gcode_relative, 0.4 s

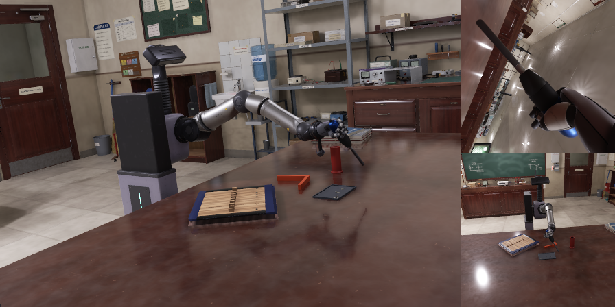R -2 -871 208, -76 -61 -20, 46 -73 51, 0, tips 12 50 97, 17 40 99, 4 30 99, -9 38 95. Base. Camera -1496 -1586 526, 76 61 -20, 60 -79 -11

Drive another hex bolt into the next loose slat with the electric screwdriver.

G91 G1 X-6.1 Y26.9 Z-9.9 A-0.7 B-11.4 C-12.0 S0.0
